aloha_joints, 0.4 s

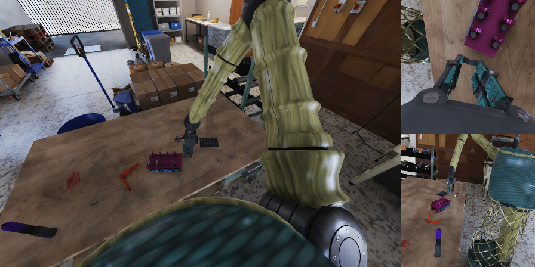R joints 128 22 14 122 130 17 -29, 583 -182 924, -4 21 -98, 94 -31 -11, 30. Torso joints 760. Base. Head -27 47. Camera 120 -38 1609, 61 -31 -73, -45 -89 0
[2.239, 0.379, 0.241, 2.136, 2.266, 0.294, -0.512, 0.27, 0.760, 0.000, 0.000, 0.000, -0.472, 0.819]

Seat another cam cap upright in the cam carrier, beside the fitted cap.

[2.174, 0.338, 0.414, 1.970, 2.376, 0.505, -0.488, 0.24, 0.760, 0.000, 0.000, 0.000, -0.471, 0.819]
